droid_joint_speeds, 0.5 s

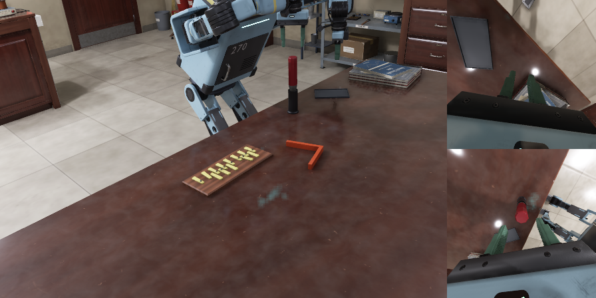R joints 138 25 -83 106 -70 99 -39, 431 -71 288, 0 0 -100, -85 -53 0, 60. L joints 145 72 -117 132 -87 83 -92, 379 318 129, 0 0 -100, -49 87 0, 26. Torso joints 364. Base. Camera 1445 -1334 731, -67 57 -48, 68 73 -8

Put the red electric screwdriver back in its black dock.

[0.01, 0.00, 0.01, -0.01, 0.01, 0.01, 0.00, 0.45, 0.00, 0.00, 0.00, 0.00, 0.00, 0.00, 0.00, 0.76, 0.000, 0.000, 0.000, 0.000]
